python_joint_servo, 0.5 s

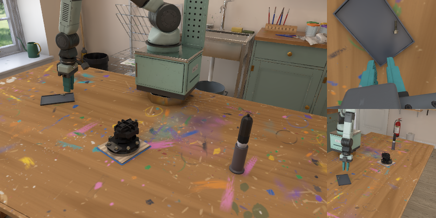R joints 44 49 -10 118 33 8 -10, 257 -384 65, 3 -13 -99, -96 -30 1, 21. Camera 1057 463 545, -80 -37 -47, -43 90 3
arm.servo_j([0.763, 0.860, -0.180, 2.059, 0.571, 0.135, -0.170])
arm.gripper.move(0.021)

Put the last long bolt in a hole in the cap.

arm.servo_j([0.900, 0.923, -0.126, 1.997, 0.586, 0.004, -0.171])
